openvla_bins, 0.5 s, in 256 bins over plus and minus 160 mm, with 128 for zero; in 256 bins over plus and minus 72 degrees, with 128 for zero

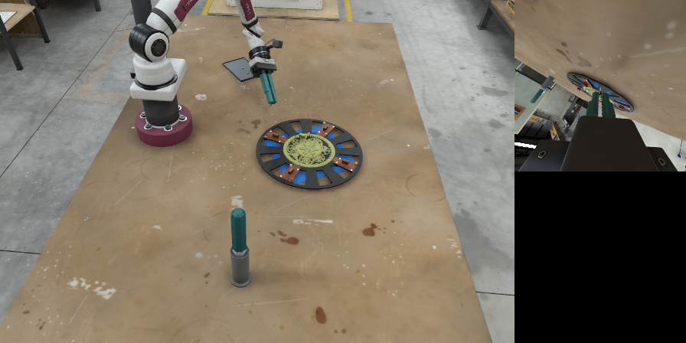R 47 -229 1322, 25 95 -19, 76 -6 65, 6. Camera 1563, 0 -72 -69

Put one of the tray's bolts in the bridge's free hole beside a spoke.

163 174 75 131 138 88 0
